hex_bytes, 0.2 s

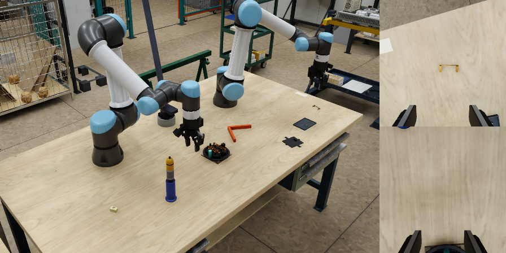R 12 927 1368, 3 100 1, -66 1 75, 53. L 730 912 1966, -2 100 0, 47 1 -88, 64. Camera 1067, 0 52 85, 100 0 0

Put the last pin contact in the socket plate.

8927FA7AB80080080061888E87B9D4800800800400
